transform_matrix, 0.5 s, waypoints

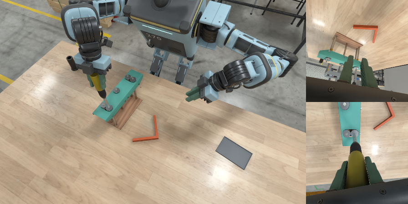R 619 -25 356, 22 4 -98, -17 99 1, 35. L 454 289 265, 23 -61 -76, 94 34 1, 17. Base. Camera 904 369 901, -47 -27 -84, -46 89 -2
right matrix: -0.961 -0.170 0.217 0.619 -0.164 0.985 0.043 -0.025 -0.221 0.006 -0.975 0.356; gripper: 0.035
left matrix: -0.251 0.940 0.231 0.454 0.715 0.341 -0.610 0.289 -0.652 0.012 -0.758 0.265; gripper: 0.017
base: 0.000 0.000 0.000

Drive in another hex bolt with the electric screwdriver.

right matrix: -0.962 -0.170 0.216 0.618 -0.164 0.985 0.042 -0.024 -0.220 0.005 -0.976 0.346; gripper: 0.016
